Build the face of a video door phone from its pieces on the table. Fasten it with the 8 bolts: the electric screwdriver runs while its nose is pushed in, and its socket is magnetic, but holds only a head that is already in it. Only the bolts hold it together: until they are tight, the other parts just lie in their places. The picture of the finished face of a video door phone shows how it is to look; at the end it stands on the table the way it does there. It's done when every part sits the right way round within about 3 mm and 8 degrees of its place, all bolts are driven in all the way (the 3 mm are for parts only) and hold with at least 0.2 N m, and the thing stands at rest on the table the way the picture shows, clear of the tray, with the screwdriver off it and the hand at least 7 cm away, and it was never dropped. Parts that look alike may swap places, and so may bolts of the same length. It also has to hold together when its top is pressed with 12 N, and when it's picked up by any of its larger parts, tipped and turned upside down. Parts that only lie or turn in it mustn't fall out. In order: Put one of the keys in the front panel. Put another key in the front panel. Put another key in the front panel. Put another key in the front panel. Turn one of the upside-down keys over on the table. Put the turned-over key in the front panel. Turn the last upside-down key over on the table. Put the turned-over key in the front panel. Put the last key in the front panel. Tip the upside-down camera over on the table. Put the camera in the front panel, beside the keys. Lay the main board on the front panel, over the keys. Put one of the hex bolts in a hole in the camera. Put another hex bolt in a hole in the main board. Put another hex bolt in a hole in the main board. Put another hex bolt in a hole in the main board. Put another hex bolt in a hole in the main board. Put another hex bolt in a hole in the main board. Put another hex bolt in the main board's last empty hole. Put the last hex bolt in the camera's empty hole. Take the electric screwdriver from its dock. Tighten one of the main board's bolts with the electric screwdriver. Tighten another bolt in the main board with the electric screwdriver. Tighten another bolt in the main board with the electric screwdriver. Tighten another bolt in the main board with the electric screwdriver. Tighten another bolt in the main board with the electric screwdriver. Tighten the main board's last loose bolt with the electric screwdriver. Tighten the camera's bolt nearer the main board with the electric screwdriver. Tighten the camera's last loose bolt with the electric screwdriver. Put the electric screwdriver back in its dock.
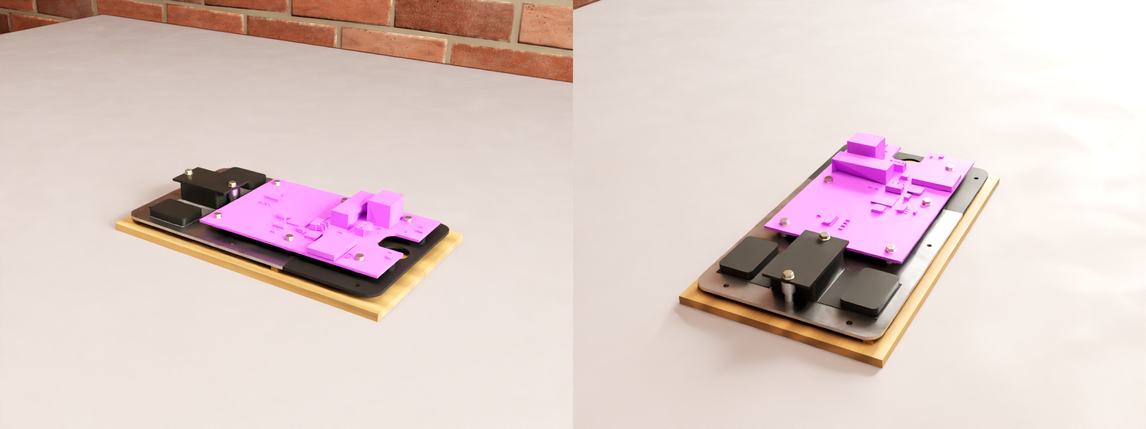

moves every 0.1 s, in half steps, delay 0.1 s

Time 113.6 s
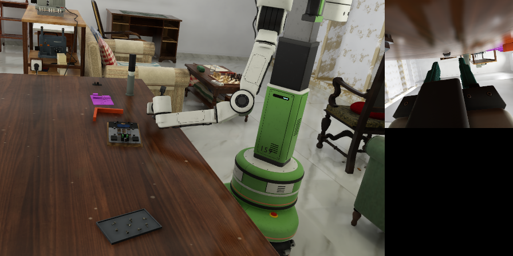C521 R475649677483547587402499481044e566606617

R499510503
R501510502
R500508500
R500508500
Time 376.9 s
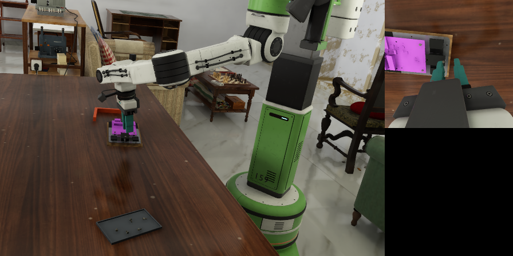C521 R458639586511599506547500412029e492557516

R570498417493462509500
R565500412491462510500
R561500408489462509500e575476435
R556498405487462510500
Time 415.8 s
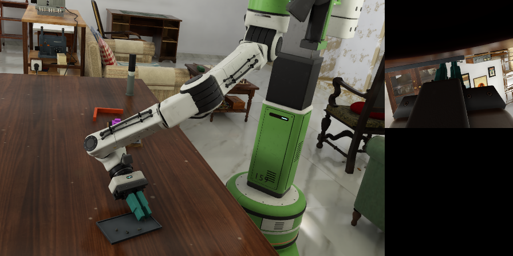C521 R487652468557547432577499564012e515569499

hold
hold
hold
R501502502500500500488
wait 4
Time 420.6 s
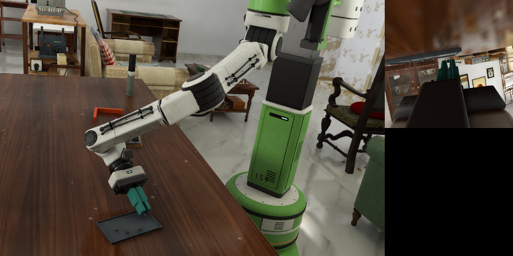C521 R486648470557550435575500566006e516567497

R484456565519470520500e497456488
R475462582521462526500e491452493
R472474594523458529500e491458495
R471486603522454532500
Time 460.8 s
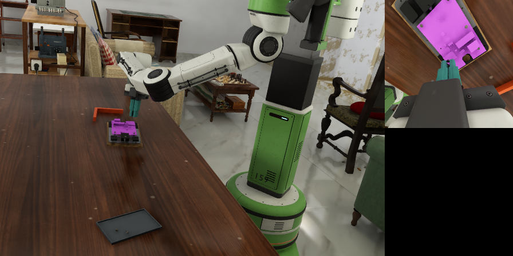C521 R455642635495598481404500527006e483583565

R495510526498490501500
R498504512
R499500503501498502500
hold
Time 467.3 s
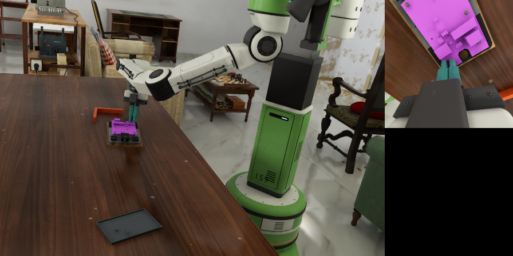C521 R454650640495598480402500520006e484585574

hold
R501498502500500500514
R501498502500500500504
R500500500
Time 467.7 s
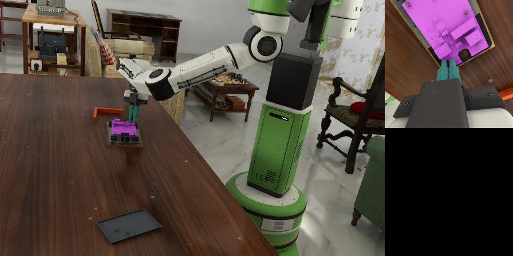C521 R454650640495598480402500520006e484585574

hold
hold
R500498500
R500494500
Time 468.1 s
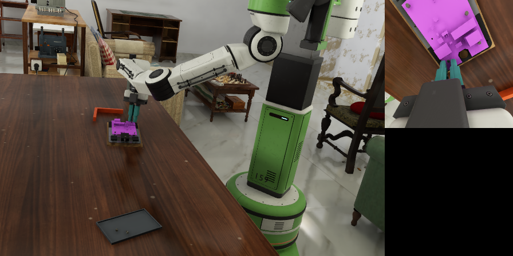C521 R454650640495598480402500520010e484585574

R501490502
R501484502
R502476504
R502468504e490482498
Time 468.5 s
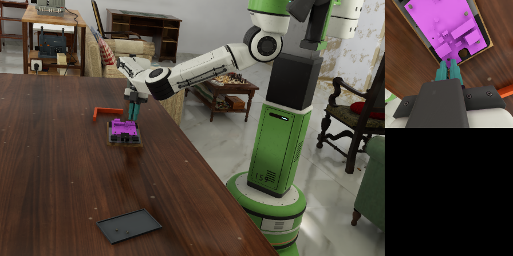C521 R454648640495598480402500520010e484585574

R502466504
R501468502
R501474502
R501480502
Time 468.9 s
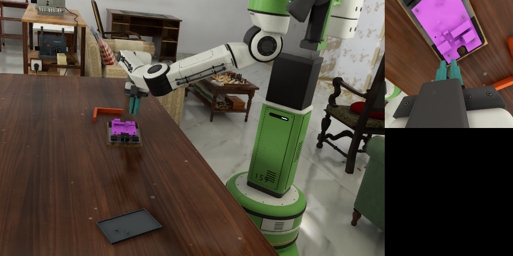C521 R454642641495598480402499520010e482582574

hold
R500496500
hold
hold
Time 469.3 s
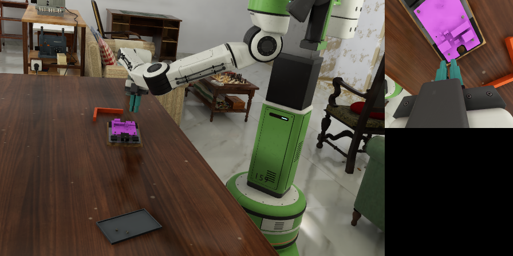C521 R454639641495598480402500520010e482581574

hold
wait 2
B502503500
B507510500
B513519500
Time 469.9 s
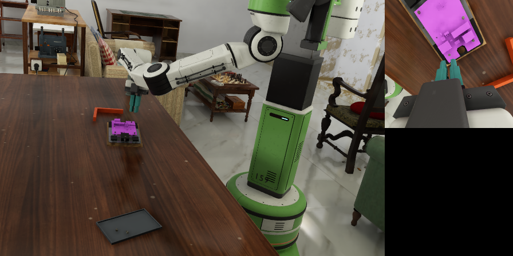C521 R455639640495598479402500520010e482581573

B519527500
B524533500
B528540499
B532546499
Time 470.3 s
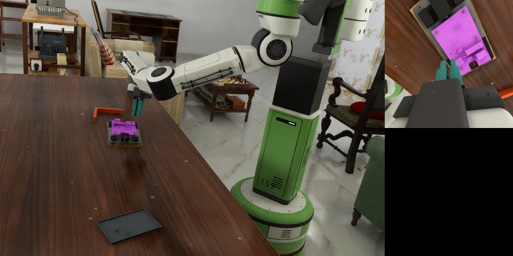C521 R460639625496598479402500520010e487581560

B535550500
B537553500
B538554500
B538554500
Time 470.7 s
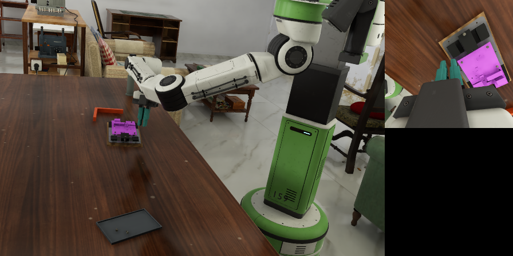C521 R468639603495598480402500520010e495581536

B538553500
B536551500
B532547499
B529541499
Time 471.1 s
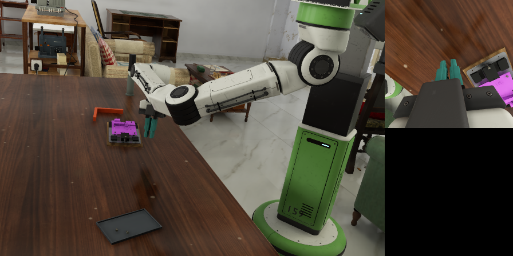C521 R479639573495598480402500520010e505581509

B525534500
B519527500
B513520500
B508511500
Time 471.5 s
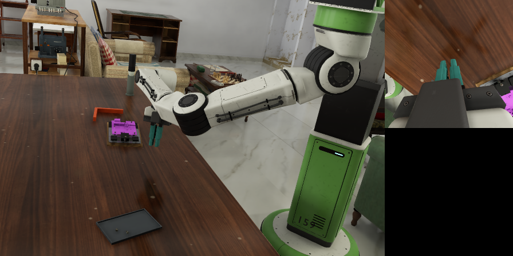C521 R484639557495598480402499520010e511581491

hold
hold
hold
hold
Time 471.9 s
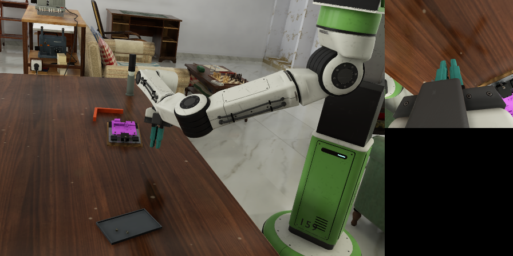C521 R485639555495598480402500520010e512581488

hold
hold
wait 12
R499500498500500500522
R498500490502498499500
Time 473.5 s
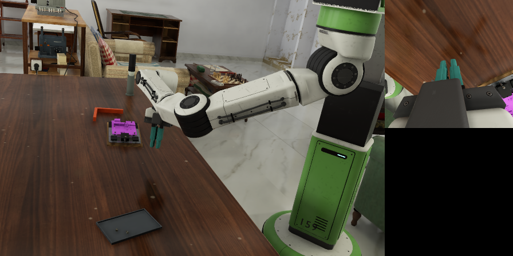C521 R485639555495598480402500520010e512581488

R496498476504498498500
R494498455506496500500
R489498437510494498500
R484498420514490497500
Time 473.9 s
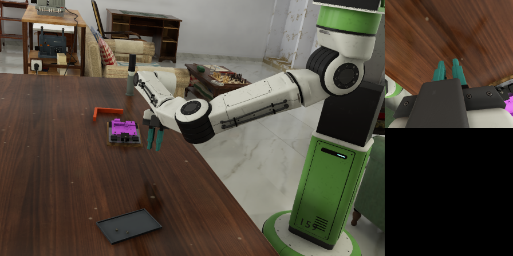C521 R484639548496598483402499518023e513582482

R483496407516490498500e525516399
R483498401516490498500
R485500400518490497500
R486500402521490498500
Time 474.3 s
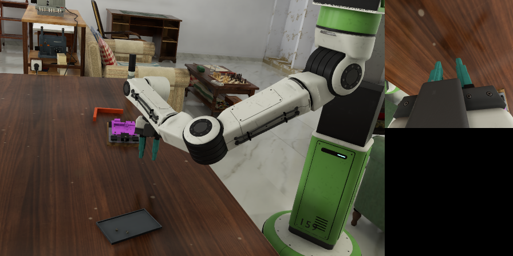C521 R481638529499600495401499511032e519586462

R486500402523490499500e560522410
R486500404525490498500
R486500402527488497500
R486500404532490500500
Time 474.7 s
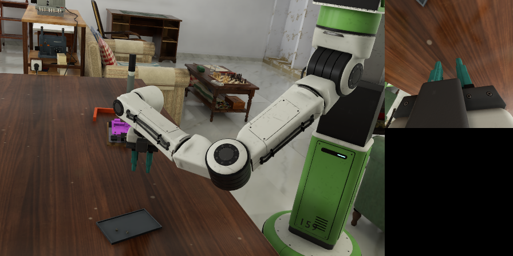C521 R478639508500599513400499503032e532592443

R485500407535490501500e575526445
R483498407539490501500
R483498405542490502500
R483502405546490502500
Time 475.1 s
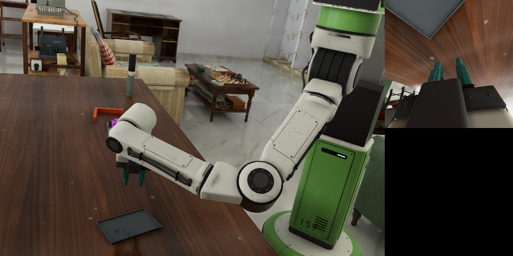C521 R475638488497592539400499495032e548598431

R484506409549490504500
R486514413554490504500
R488520418554492506500
R490526428548492506500
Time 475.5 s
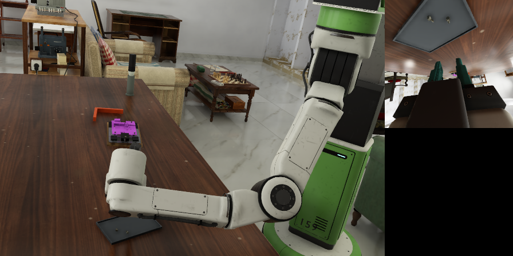C521 R471640469491571570401499487032e558603430

R492526443540494507500
R495524461528496506500
R496518476519496503500
R497508488509498501500
